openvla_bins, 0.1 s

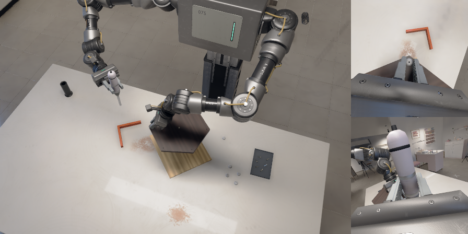R -255 -123 1298, 60 65 -46, -80 51 -32, 34. L -107 34 1411, -50 42 76, 15 -82 55, 17. Base. Camera 1402, -3 -56 -83

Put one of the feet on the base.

128 128 128 128 128 128 0 128 129 129 128 128 128 30 128 128 128
